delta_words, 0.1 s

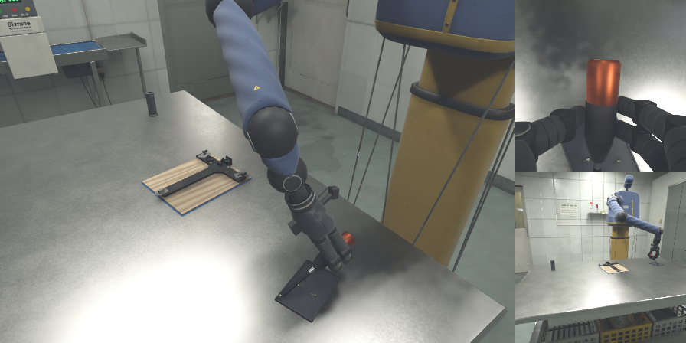R 170 595 575, 43 90 8, 45 -13 -89, 28, tips 0 -26 176, 15 24 178, -15 25 178. Base. Camera 669, 0 54 84, 100 0 0

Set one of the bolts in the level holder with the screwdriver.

R away 1 tipnear 4 cw 2 tipright 3 close 15t500521492i500483494m500484495 B500500500
